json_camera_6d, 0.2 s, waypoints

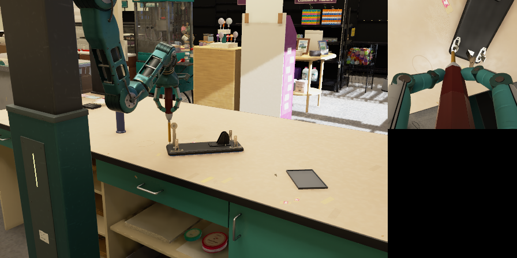R -105 -84 1582, 0 95 30, 0 30 -95, 23, tips 0 -20 151, 20 11 151, -15 9 151. Base. Camera 543, -1 -96 -28
{"arm": {"position": [-0.105, -0.084, 1.582], "rotation": [1.000, -0.004, -0.001, 0.000, 0.299, -0.954], "gripper": 0.023, "thumb": [0.000, -0.020, 0.151], "index": [0.020, 0.011, 0.151], "middle": [-0.015, 0.009, 0.151]}, "base": [0.000, 0.000, 0.000]}

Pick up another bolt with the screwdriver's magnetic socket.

{"arm": {"position": [-0.106, -0.085, 1.581], "rotation": [1.000, -0.005, 0.001, 0.003, 0.300, -0.954], "gripper": 0.009, "thumb": [0.002, -0.004, 0.143], "index": [-0.018, 0.002, 0.128], "middle": [0.013, 0.003, 0.135]}, "base": [0.000, 0.000, 0.000]}
